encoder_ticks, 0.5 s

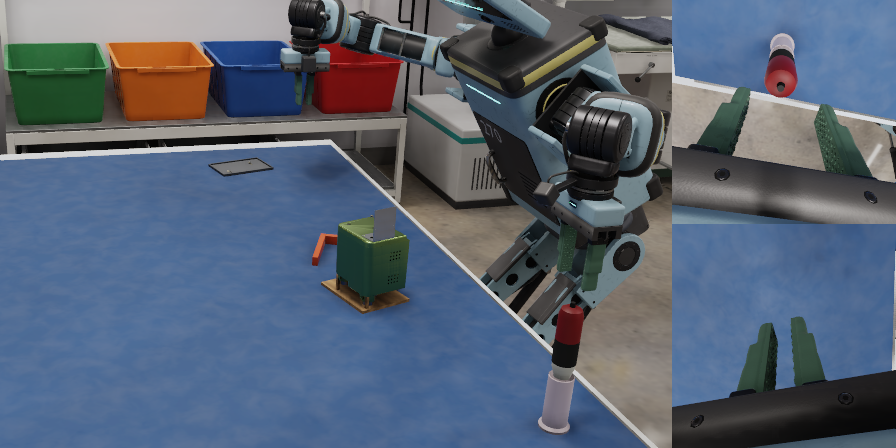R joints 125 54 -76 103 -83 107 -38, 499 -300 241, 0 -1 -100, -100 3 0, 14. L joints 159 73 -120 37 -90 103 141, 391 774 260, 0 0 -100, 0 -100 0, 57. Torso joints 363. Base. Camera 1117 1828 807, -30 -88 -37, -95 30 5
3468,2664,1184,3220,1102,3266,1612,14,3859,2881,683,2471,1027,3220,3655,57,363,0,0,2048

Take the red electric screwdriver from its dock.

3468,2664,1184,3221,1102,3266,1613,14,3840,2894,686,2486,1034,3201,3661,57,363,0,0,2048
